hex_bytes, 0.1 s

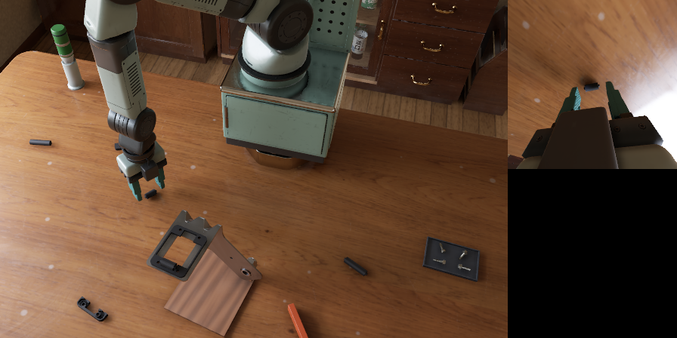R -240 971 756, 0 100 0, -80 0 -60, 50. Camera 1002, 1 77 64, 100 -1 0

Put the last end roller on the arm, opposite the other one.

80480582C800800800784
